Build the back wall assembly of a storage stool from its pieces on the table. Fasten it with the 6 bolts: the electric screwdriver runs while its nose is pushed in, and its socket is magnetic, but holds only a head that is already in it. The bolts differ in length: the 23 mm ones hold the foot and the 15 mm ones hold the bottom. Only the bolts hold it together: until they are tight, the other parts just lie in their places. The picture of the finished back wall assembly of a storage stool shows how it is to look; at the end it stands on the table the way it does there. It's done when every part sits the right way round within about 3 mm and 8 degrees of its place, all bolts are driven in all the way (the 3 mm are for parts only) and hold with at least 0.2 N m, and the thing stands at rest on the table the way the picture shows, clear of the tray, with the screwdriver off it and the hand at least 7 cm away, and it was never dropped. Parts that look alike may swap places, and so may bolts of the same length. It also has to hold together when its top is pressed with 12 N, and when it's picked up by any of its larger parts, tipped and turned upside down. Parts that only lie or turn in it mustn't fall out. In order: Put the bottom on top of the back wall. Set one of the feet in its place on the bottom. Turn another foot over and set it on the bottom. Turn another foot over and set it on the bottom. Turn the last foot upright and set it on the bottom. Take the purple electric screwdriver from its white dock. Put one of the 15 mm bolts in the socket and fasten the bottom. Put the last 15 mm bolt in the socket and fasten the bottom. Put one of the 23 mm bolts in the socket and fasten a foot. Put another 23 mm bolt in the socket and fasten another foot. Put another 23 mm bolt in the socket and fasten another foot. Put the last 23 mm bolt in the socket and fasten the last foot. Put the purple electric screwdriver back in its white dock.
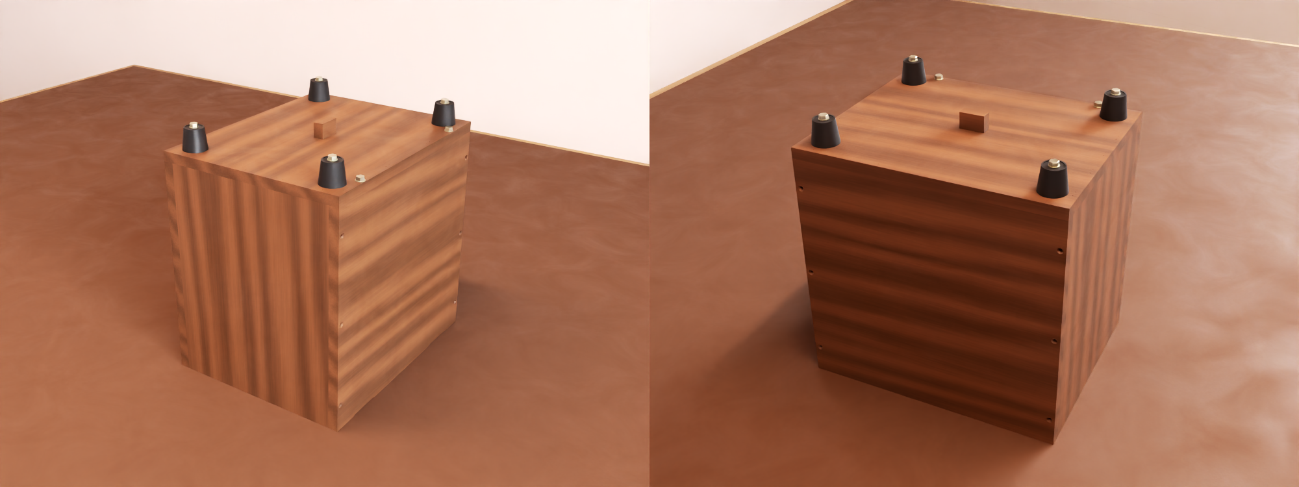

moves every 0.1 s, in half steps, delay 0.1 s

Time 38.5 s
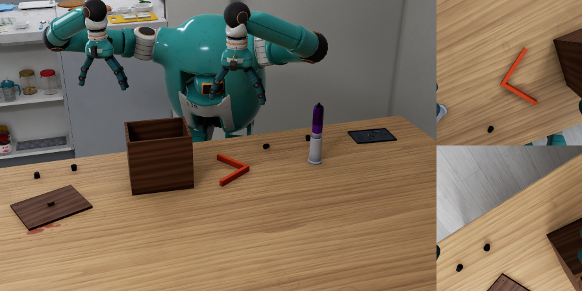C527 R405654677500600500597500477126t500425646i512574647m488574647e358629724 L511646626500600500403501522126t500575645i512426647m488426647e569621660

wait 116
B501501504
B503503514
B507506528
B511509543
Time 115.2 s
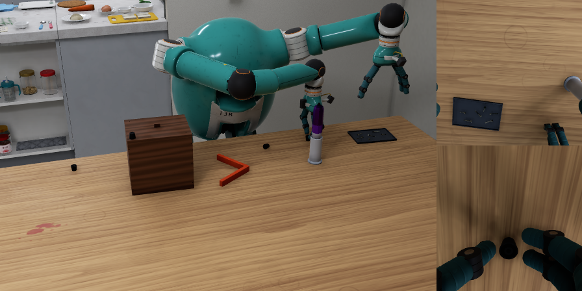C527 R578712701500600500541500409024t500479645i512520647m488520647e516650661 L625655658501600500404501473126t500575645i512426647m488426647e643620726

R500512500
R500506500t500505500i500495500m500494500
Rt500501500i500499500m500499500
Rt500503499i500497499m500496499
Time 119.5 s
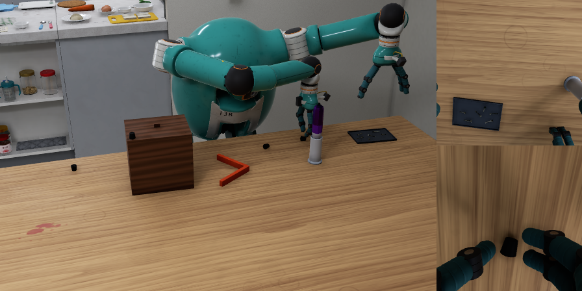C527 R575709701500600500540500409024t500479645i512520646m488520647e514646658 L625655658501600500404501473126t500575645i512426647m488426647e643620726

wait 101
R500502500 L500502500
hold
R500502500 L500502500e499490504
hold
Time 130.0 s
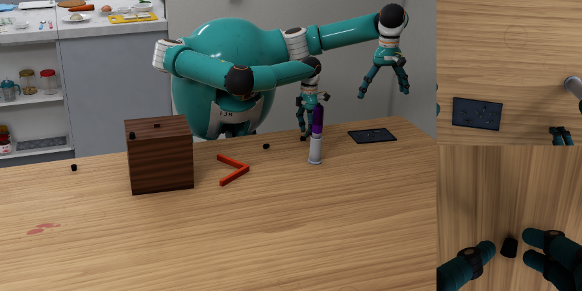C527 R575709701500600500540500409024t500479645i512520646m488520647e514646658 L625656658501600500404501473126t500575645i512426647m488426647e643620726

Re497488504 Le499478506
Re497484508 L500504500e501472508
R500502500e495478509 Le501466508
Re495478509 L500506500e499466508
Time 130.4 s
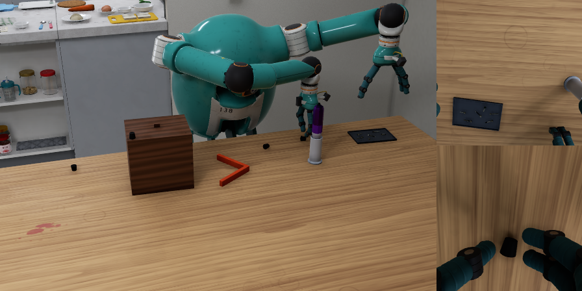C527 R575709701500600500540500408024t500479645i512520646m488520647e514643659 L625655658501600500404501473126t500575645i512426647m488426647e643615728

Re494476511 Le497464508
Re494474515 Le497462506
Re493470519 L500502500e495458505
R500502502502500500500e493470521 Le493456505
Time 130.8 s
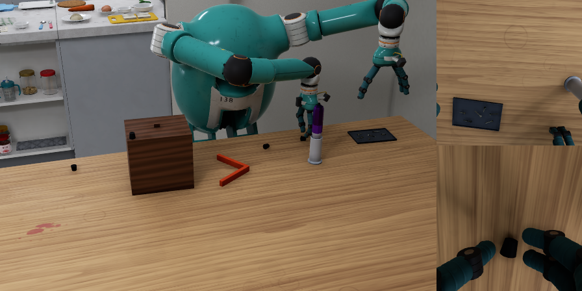C527 R575709701500600500540500408024t500479645i512520646m488520647e513638662 L625656658501600500404501474126t500575645i512426647m488426647e643608729

Re493470523 Le492458503
Re492470527 Le492462503
R500500500e492472529 L500500500e490464503
R500500500e492474529 Le488466502
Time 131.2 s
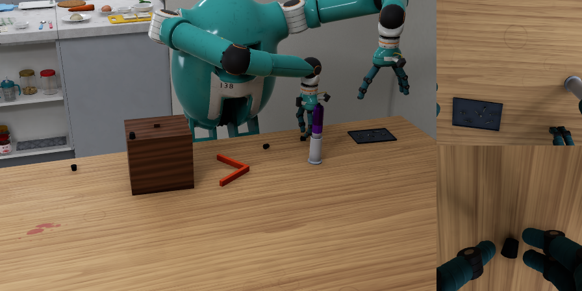C527 R575709701500600500540500408024t500479645i512520646m488520647e511631667 L625656658501600500404501474126t500575645i512426647m488426647e641598730

R500500500e492478529 L500500500e488472502
Re492482527 Le488478502
R500498500e495484523 L500498500
Re496488518
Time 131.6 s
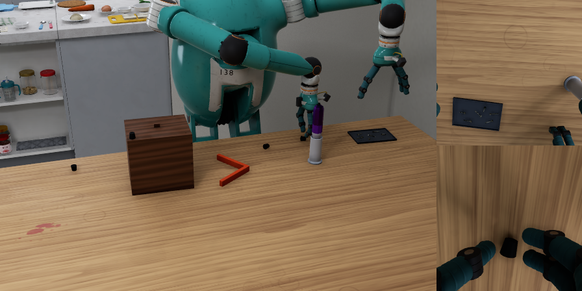C527 R575709701500600500540500409024t500479645i512520646m488520647e510626674 L625656658501600500404501474126t500575645i512426647m488426647e638592731

R500498500498500500500 L500496500
hold
L500500502
hold
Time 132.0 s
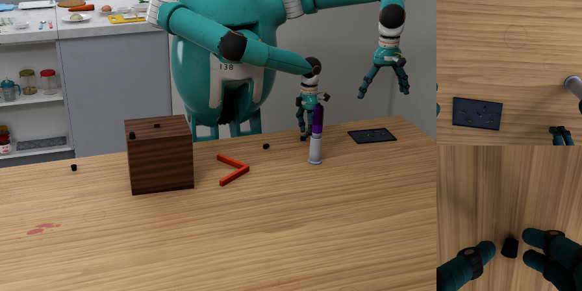C527 R575709702500600500540500408024t500479645i512520646m488520647e510624677 L625656658501600501404501474126t500575645i512426647m488426647e637591731

hold
hold
hold
hold
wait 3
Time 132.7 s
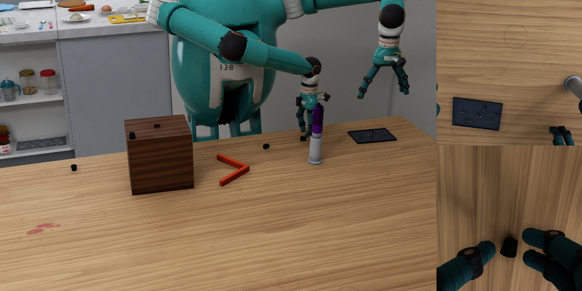C527 R575709701500600500540500408024t500479645i512520646m488520647e510624677 L625656658501600500404501474126t500575645i512426647m488426647e637591731

hold
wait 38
R500502498500494500500
R498504498500486498500
R498510498500482498500
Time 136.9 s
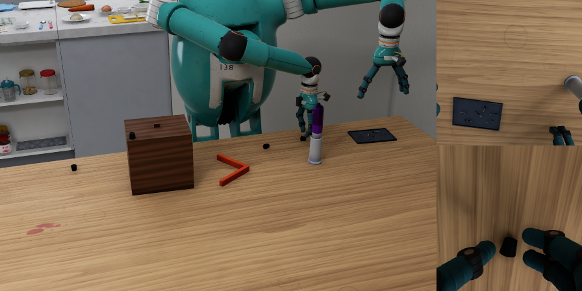C527 R575709701500600499542500409024t500479645i512520646m488520647e510624676 L625655658501600500404501474126t500575645i512426647m488426647e637591731

R498518498500486500500
R500520500500492500500
R500518502
R500512500
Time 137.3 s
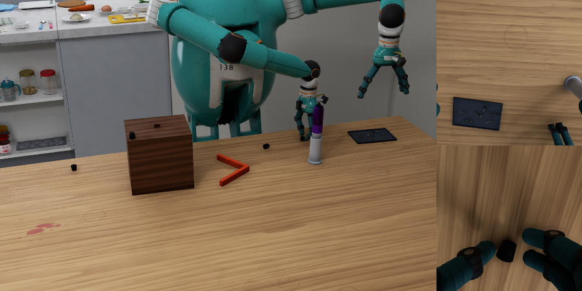C527 R575712701500600500551500414024t500479645i512520646m488520647e509626677 L625655658501600500404501474126t500575645i512426647m488426647e637591731

hold
hold
Rt500501500i500499500m500498500
Rt500505500i500495500m500495500
R500502500
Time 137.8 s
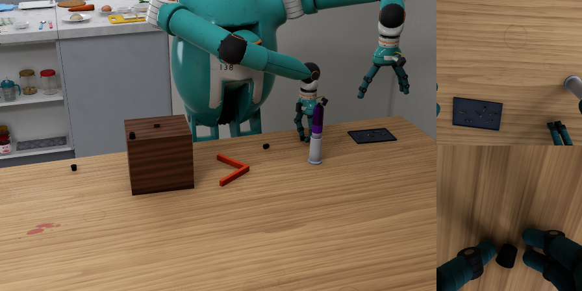C527 R575714701501600500551499414023t500479645i512520646m488520647e509627677 L625655658501600500404501474126t500575645i512426647m488426647e637591731

Rt500505500m500495500
Rt500505500i500495500m500495500
Rt500505500i500495500m500495500
Rt500502499i500498499m500498499
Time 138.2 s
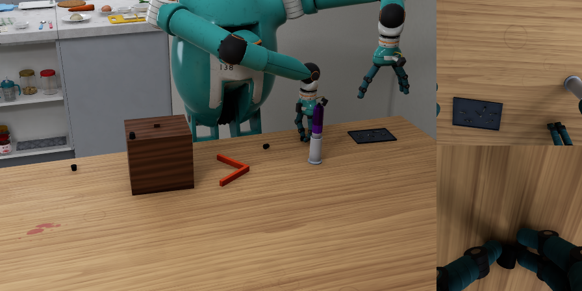C527 R575714701501600500551499414012t500485645i512514646m488514647e509627677 L625655658501600500404501474126t500575645i512426647m488426647e637591731

Rt500504498i500498499m500496498
hold
Rt500505499i500498500m500495499
Rt500504499
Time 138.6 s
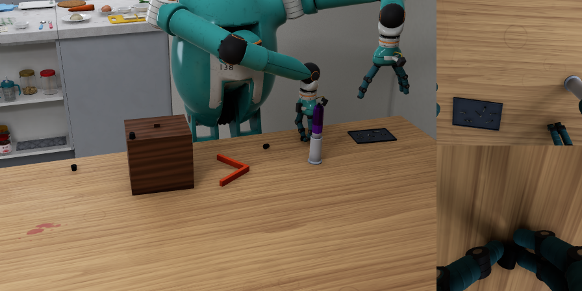C527 R575714701501600500551499414009t500487645i512512646m488513646e509627677 L625655658501600500404501474126t500575645i512426647m488426647e637591731

hold
Ri500499500m500494498
hold
Ri500499500
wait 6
R498498500503496492500t500503499m500495498
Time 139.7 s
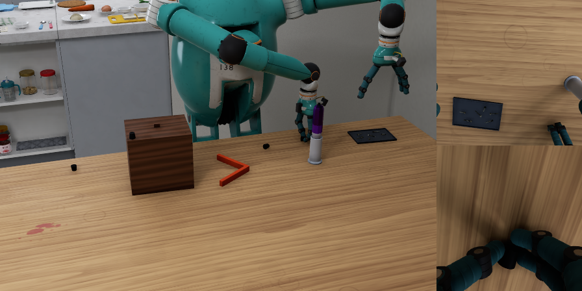C527 R575714701501600500551499414007t500487645i512509646m488514647e509627677 L625655658501600500404501474126t500575645i512426647m488426647e637591731

R494496499505492480500
R490494499506490471500t500502499
R488494498507486463500i500501500
R488494498510484459500
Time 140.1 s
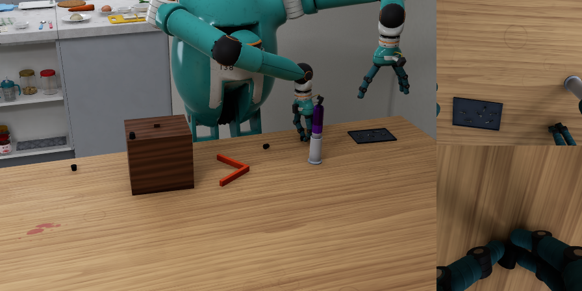C527 R574713701514599503555495417007t500487645i512509646m488514647e503626671 L625655658501600500404501474126t500575645i512426647m488426647e637591731

R488494498512484457500
R488498498512484457500
R488500498514484459500
R486500496516484460500
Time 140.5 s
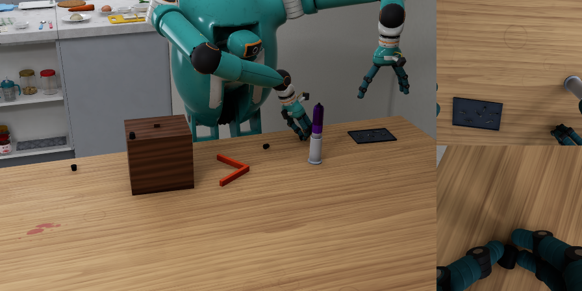C527 R572712701546587515561481423008t500487645i512510646m488513647e482632659 L625655658501600500404501474126t500575645i512426647m488426647e637591731

R487502494516484460500
R489506494515484462500
R491506495517484464500e468498498
R493504495511490475500
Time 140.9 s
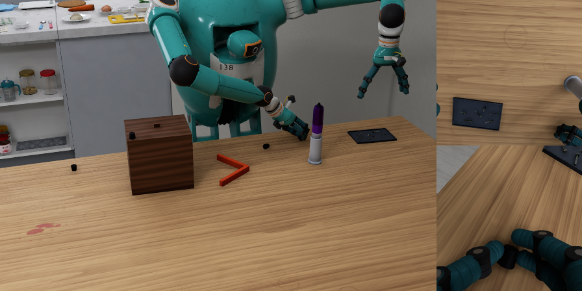C527 R570712700564571529563472428008t500487645i512510646m488513647e471637656 L625655658501600500404501474126t500575645i512426647m488426647e637591731

R493504493506496487500t500502500
R492508499 L500506500
R495504495m500496499
R496504497t500501500m500499500
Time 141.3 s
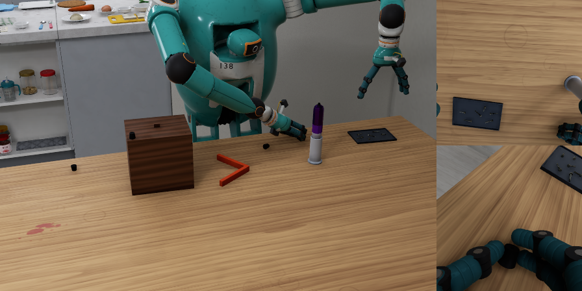C527 R569713699571560536563468429008t500487645i512510646m488514647e469635656 L625656658501600500404501474126t500575645i512426647m488426647e637590731

Rt500499500i500501500m500501500
R498504500t500498500i500503500m500502500
R500502500t500496499i500504500m500503499
Rt500495499i500505500m500504499
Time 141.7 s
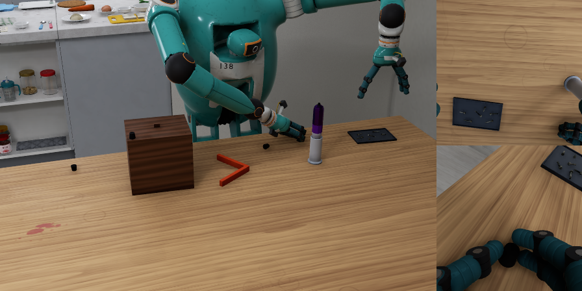C527 R568713699571560536563468429010t500486646i512511646m488515647e469635656 L625655658501600500404501474126t500575645i512426647m488426647e637590731

Rt500495500i500507501m500504500
hold
Rt500498501
Ri500502500m500501500
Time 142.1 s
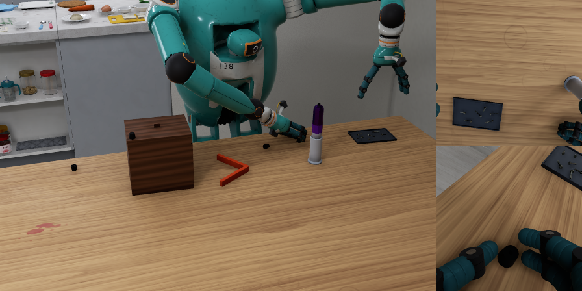C527 R568713699571560536563468429020t500481645i512517646m488519646e469635656 L625655658501600500404501474126t500575645i512426647m488426647e637590731

Rt500499500
Rt500499500i500501500
hold
R500498500
R500496500t500499500
R500494500497500506500
R502492500492500515500
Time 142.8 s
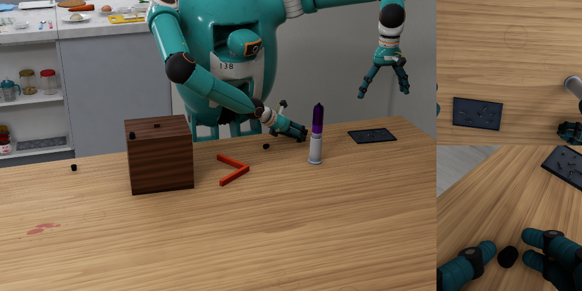C527 R568713699571560536563468429023t500479645i512519646m488520646e469634656 L625655658501600500404501474126t500575645i512426647m488426647e637590731

R504490501486500528500e535464499
R504490503480500540500
R504490503476500545500
R504492503475500547500
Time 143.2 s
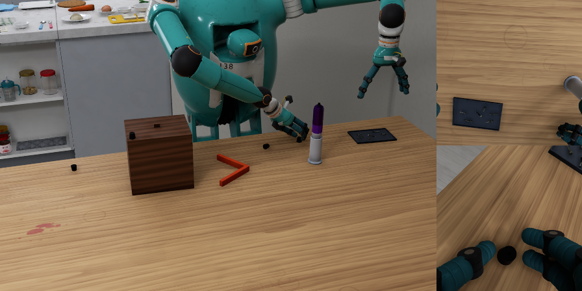C527 R568711699558576530569474432024t500479645i512520646m488520646e476627656 L625655658501600500404501474126t500575645i512426647m488426647e637590731

R504492501475500547500
R504492501475500547500
R504492503475500547500
R504492503476500545500
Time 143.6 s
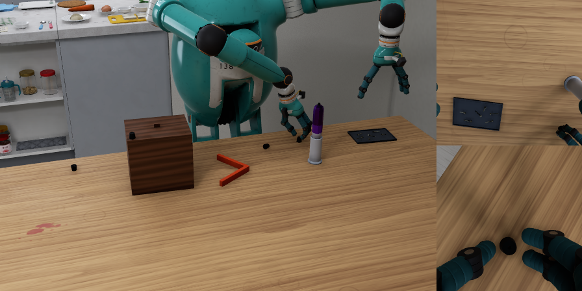C527 R568710699527595514575488436024t500479645i512520646m488520646e496614663 L625655658501600500404501474126t500575645i512426647m488426647e637590731

R504494503483500534500
R502496502489500521500
R500498500495500509500
hold
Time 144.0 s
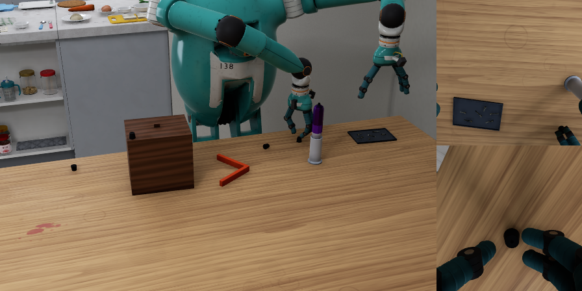C527 R568708699501600500577500436024t500479645i512520646m488520646e509611674 L625655658501600500404501474126t500575645i512426647m488426647e637590731

hold
hold
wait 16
R500502500
R502508498
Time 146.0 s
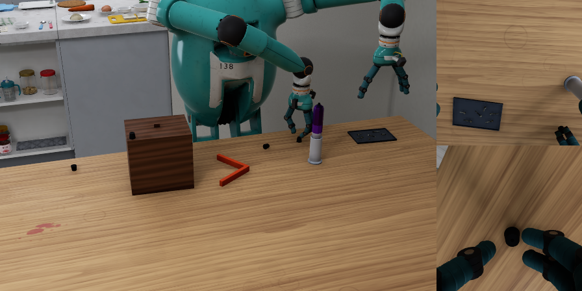C527 R568708699500600500577500436024t500479645i512520646m488520646e509611674 L625655658501600500404501474126t500575645i512426647m488426647e637590731

R502516498
R502522498
R500522498t500505500i500495500m500495500
R500516498
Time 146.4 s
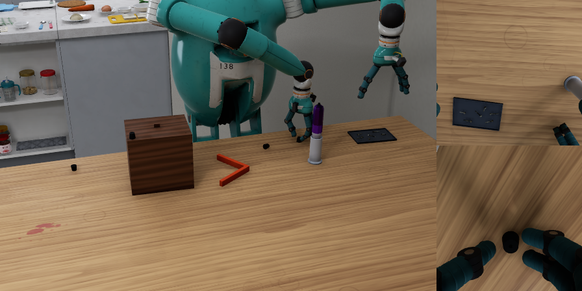C527 R569712699500600500577500436024t500479645i512520646m488520646e509614675 L625655658501600500404501474126t500575645i512426647m488426647e637590731

R500510500t500505500
Rt500505500i500495500m500495500
Rt500505500i500495500m500495500
Rt500505500i500495500m500495500
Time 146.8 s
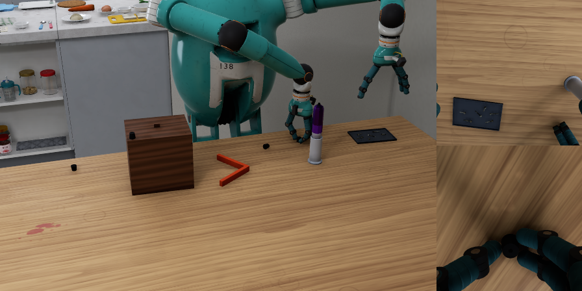C527 R568714699500600500577500436011t500485645i512514647m488514647e509615675 L625655658501600500404501474126t500575645i512426647m488426647e637590731

Rt500502500i500495500m500495500
Ri500499499m500499499
Rt500505498i500497499m500497499
Rt500506497i500497498m500497498
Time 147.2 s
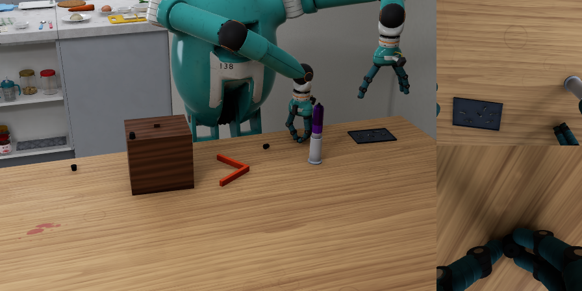C527 R568714699500600500577500436008t500486646i512512647m488511647e509615675 L625655658501600500404501474126t500575645i512426647m488426647e637590731

Ri500496499
Ri500495498
Rm500496499
hold
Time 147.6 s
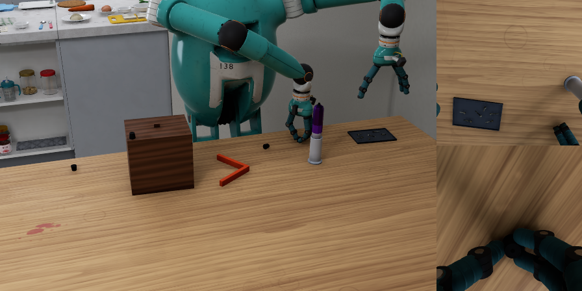C527 R568714699500600500577500436006t500488645i512512647m488511646e509615675 L625655658501600500404501474126t500575645i512426647m488426647e637590731

Rt500505499
hold
hold
hold
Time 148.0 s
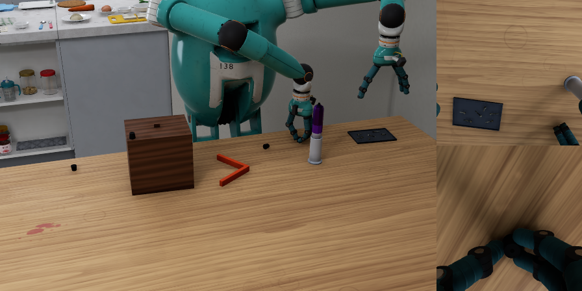C527 R568714699500600500577500436006t500488646i512512647m488511647e509615675 L625655658501600500404501474126t500575645i512426647m488426647e637590731

hold
hold
Rt500505498
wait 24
Ri500496499
hold
hold
hold
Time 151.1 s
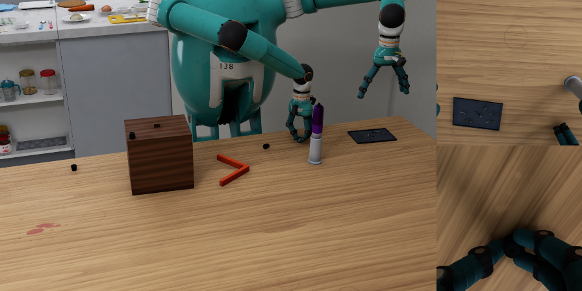C527 R568714699500600500577500436006t500488646i512512647m488511647e509615675 L625655658501600500404501474126t500575645i512426647m488426647e637590731

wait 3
Rm500497499
hold
hold
R500496500
R498492500
R492482497
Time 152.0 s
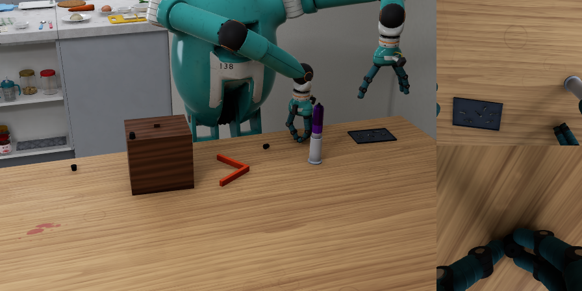C527 R568713699500600500577500436006t500488646i512512647m488511647e509615675 L625655658501600500404501474126t500575645i512426647m488426647e637590731

R485472494500502502500i500495498
R470460486
R452452479500504500500e466444467
R437444471500506500500
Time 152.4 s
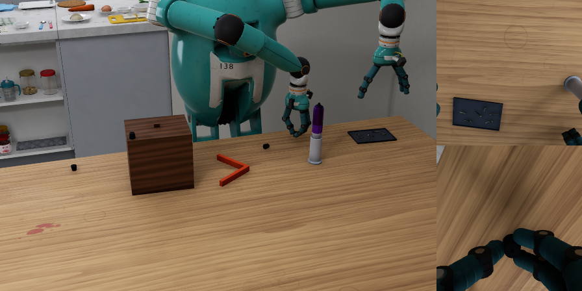C527 R563706697500600500576500435006t500488646i512512647m488511647e506610672 L625655658501600500404501474126t500575645i512426647m488426647e637590731

R428442466500506500500
R421444461500506500500
R415446460502506502500
R413450460502506502500
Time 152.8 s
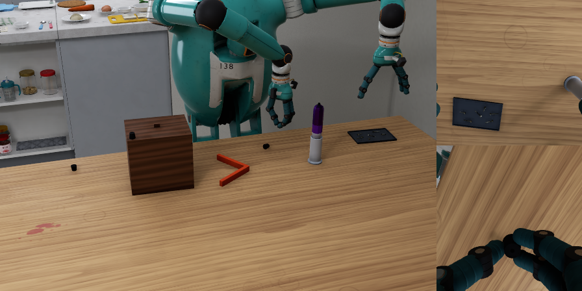C527 R547694689501600500573499432006t500488646i512512647m488511647e493595663 L625655658501600500404501474126t500575645i512426647m488426647e637590731

R412454462500506502500e413448474
R413456460500506502500
R413456458500506502500
R411458457502506502500e398460492
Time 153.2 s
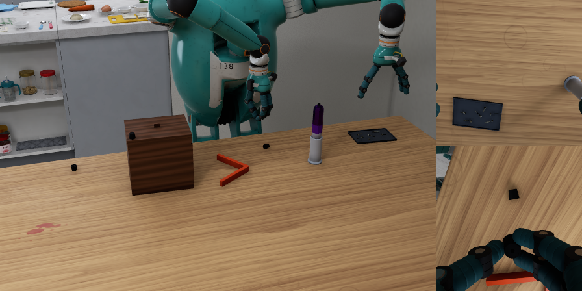C527 R528683680501600500570499429006t500488646i512512647m488511647e473584656 L625655658501600500404501474126t500575645i512426647m488426647e637590731

R409458457502506502500
R411460457500506500500
R413462460500506500500
R413464460500506502500e396474522
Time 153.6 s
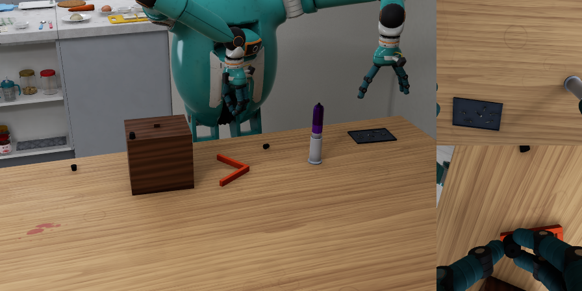C527 R508674671501600500567499425006t500488646i512511647m488511647e449577656 L625656658501600500404501474126t500575645i512426647m488426647e637590731

R410466461500506502500
R409466459500506502500
R409468457500506502500
R411472457500506502500e407496546
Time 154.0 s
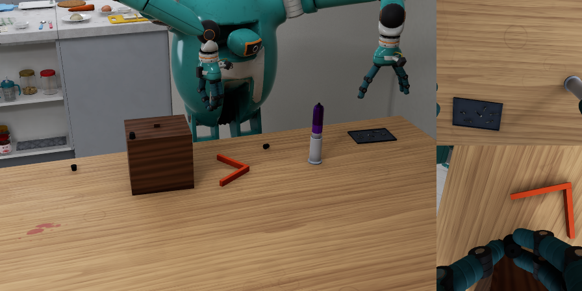C527 R486666661501600500563500422006t500488646i512511647m488511647e419573665 L625655658501600500404501474126t500575645i512426647m488426647e637590731

R417478460500506502500
R430490466500506500500
R445502474500506500500
R462512483500504502500
